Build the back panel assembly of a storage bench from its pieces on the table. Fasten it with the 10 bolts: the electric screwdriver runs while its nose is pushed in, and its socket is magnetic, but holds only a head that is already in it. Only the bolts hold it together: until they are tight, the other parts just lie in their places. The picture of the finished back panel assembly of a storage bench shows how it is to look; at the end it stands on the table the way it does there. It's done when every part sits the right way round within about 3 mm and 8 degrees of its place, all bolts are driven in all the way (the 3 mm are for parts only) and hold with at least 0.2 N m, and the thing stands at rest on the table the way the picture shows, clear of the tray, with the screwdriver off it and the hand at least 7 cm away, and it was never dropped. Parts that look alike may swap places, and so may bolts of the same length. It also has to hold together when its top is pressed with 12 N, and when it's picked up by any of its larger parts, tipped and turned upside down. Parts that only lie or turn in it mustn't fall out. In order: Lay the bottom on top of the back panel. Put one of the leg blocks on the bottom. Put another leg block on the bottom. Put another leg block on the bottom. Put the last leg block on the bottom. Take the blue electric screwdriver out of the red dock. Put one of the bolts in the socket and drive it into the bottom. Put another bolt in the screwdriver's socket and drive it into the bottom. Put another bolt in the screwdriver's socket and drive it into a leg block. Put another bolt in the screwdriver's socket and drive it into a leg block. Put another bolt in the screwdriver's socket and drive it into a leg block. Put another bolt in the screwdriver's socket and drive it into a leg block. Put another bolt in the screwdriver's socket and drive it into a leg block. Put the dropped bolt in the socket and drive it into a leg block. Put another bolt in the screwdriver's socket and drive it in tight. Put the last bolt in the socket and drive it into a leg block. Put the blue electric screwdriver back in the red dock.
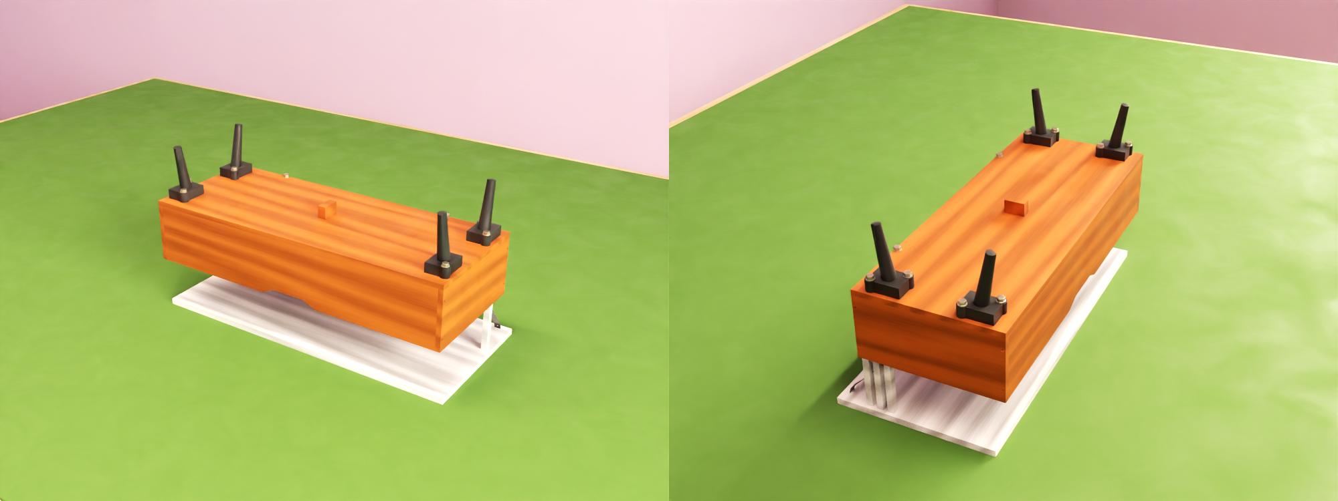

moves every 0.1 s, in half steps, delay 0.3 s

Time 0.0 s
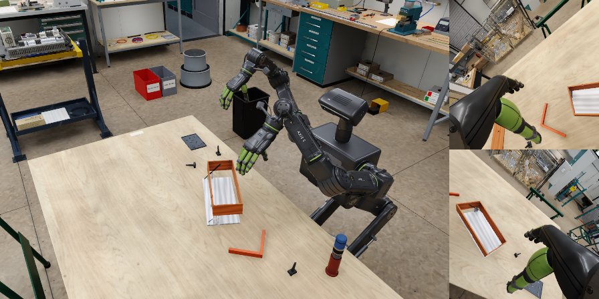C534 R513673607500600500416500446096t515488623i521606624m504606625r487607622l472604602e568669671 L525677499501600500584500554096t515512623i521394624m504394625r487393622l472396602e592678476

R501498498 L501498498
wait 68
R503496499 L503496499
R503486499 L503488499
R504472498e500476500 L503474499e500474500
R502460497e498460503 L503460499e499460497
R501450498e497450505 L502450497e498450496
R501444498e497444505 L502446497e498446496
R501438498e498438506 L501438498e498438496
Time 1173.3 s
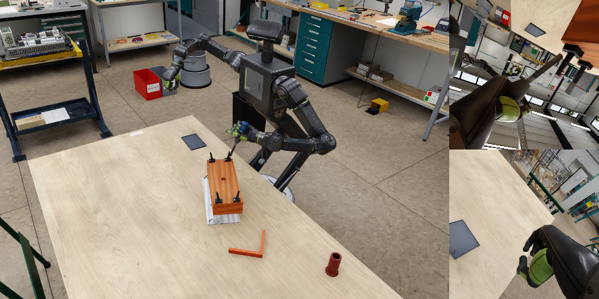C534 R426706708500600500439500421001t518535606i518559608m506543574r490540566l479539559e465664800 L505704597405469491519468407000t515457624i517447623m506458577r490462574l478464571e622725606

L465454454501494495500
L449452440504490491500
L444450443506486487500
L441450454510480485500
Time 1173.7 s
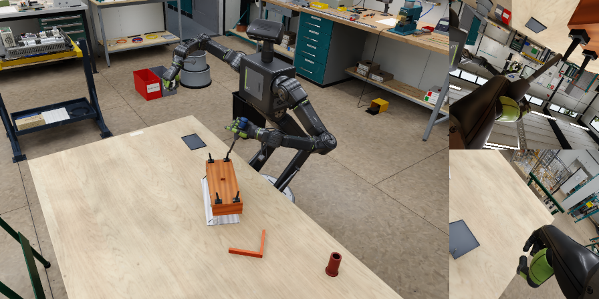C534 R426706708500600500439500421001t518535606i518559608m506543574r490540566l479539559e465664800 L502697593405470490520468407000t515457624i517447623m506458577r490462574l478464571e621722602

L440454464512478481500e465424446
L443456472515474479500e459436455
L446460477519472481500
L458472488522472482500e465450472
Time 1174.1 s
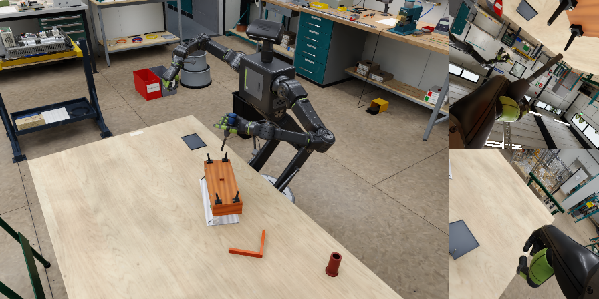C534 R426706708500600500439500421001t518535606i518559608m506543574r490540566l479539559e465663800 L489687581404481477527471408000t515457624i517447623m506458577r490462574l478464571e613709588

L469482500523472484500
L482492516522474486500
L498506536518480491500
L512516547513486494500
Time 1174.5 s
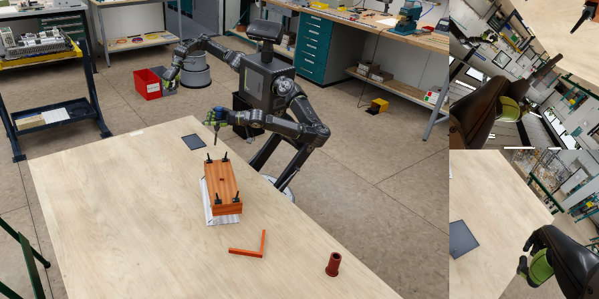C534 R426706708500600500439500421001t518535606i518559608m506543574r490540566l479539559e465664800 L478681576410499457542479412000t515457624i517447623m506458577r490462574l478464571e604696580

L516516537
L512510523
L506504510502500499500
hold
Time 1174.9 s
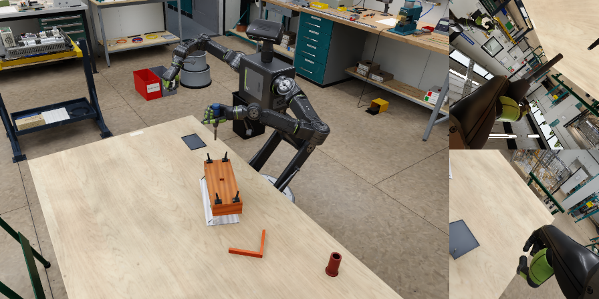C534 R426706708500600500439500421001t518535606i518559608m506543574r490540566l479539559e465664800 L478684583416509446553486416000t515457624i517447623m506458577r490462574l478464571e602693578

L501498502
hold
L502498503502500499500
hold
hold
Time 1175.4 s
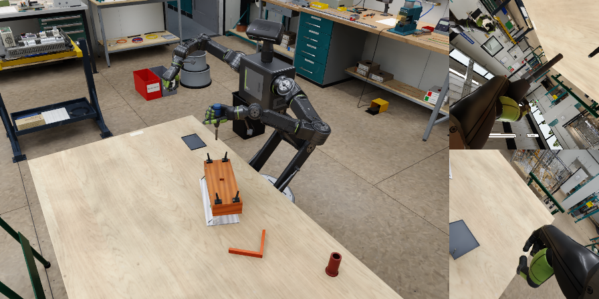C534 R426706708500600500439500421001t518535606i518559608m506543574r490540566l479539559e465664800 L479685584417510446553487416000t515457624i517447623m506458577r490462574l478464571e603693579

hold
B500507500
L503496501 B500519500
B500533500
B499544500
B499552500
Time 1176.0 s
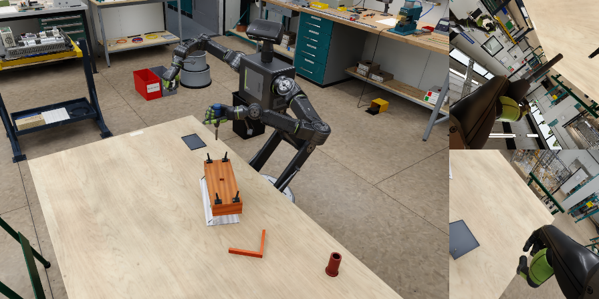C534 R426706708500600500439500421001t518535606i518559608m506543574r490540566l479539559e466664799 L479685585417510446553487416000t515457624i517447623m506458577r490462574l478464571e604693578

B500555500
B500555500
B500552500
B500545500
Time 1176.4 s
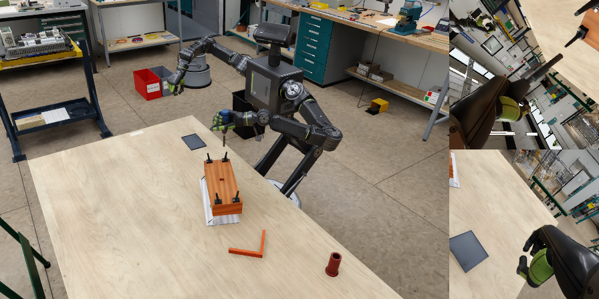C534 R437706692500600500439500421001t518535606i518559608m506543574r490540566l479539559e475663783 L490685568417510445553487416000t515457624i517447623m506458577r490462574l478464571e614693563

B499536500
B499524500
hold
hold
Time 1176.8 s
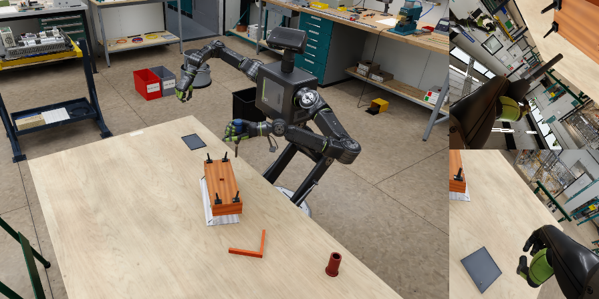C534 R449706672500600500439500421001t518535606i518559608m506543574r490540566l479539559e488664765 L502686549417510446553487416000t515457624i517447623m506458577r490462574l478464571e626693543

hold
hold
hold
hold
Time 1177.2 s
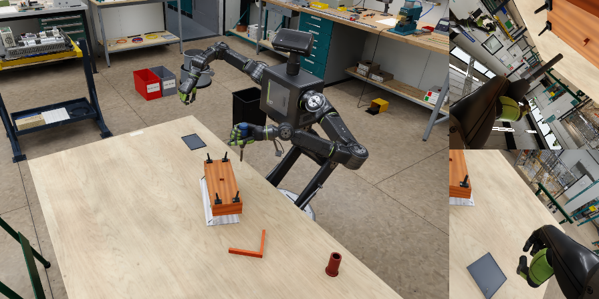C534 R453706668500600500439500421001t518535606i518559608m506543574r490540566l479539559e492664760 L506685544417510446553487416000t515457624i517447623m506458577r490462574l478464571e629694538

hold
hold
hold
hold
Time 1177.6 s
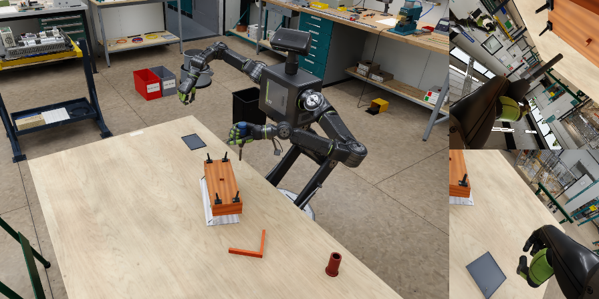C534 R452706668500600500439500421001t518535606i518559608m506543574r490540566l479539559e491664760 L505685544417510446553487416000t515457624i517447623m506458577r490462574l478464571e629693539

hold
hold
Lt503486495
hold
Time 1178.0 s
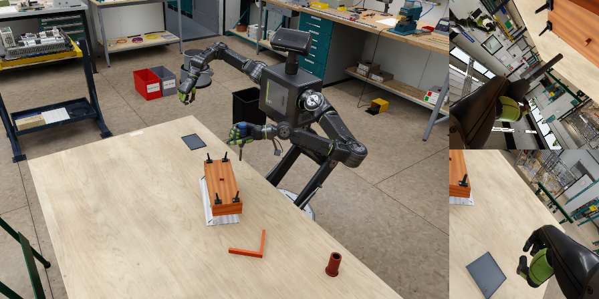C534 R452706668500600500439500421001t518535606i518559608m506543574r490540566l479539559e491664760 L505685544417510446553487416000t515457624i517447623m506458577r490462574l478464571e629693539

hold
Lt502485494
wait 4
R502502503500504500500
R504510507498512501500
R508522514498524501500
R508532521498534501500
R508540525499542503500
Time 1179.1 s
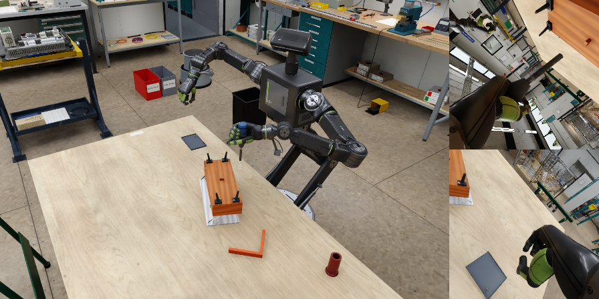C534 R452707668500600500437500422001t518535606i518559608m506543574r490540566l479539559e491664760 L505685544417510446553487416000t516457624i517447623m506458577r490462574l478464571e629693539

R510544524499546503500
R510544524499546503500
R509546523499546503500
R506548522499546503500e487512489
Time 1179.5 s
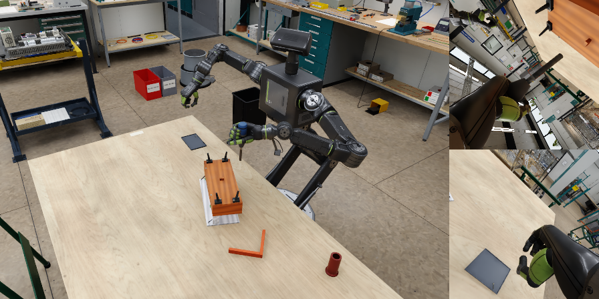C534 R454715673499600499418498442001t518535606i518559608m506543574r490540566l479539559e493667762 L505685545417510446553487416000t516457624i517447623m506458577r490462574l478464571e629693539

R509548523499546503500
R510548524499546503500
R507548524499546503500
R507552524501546502500
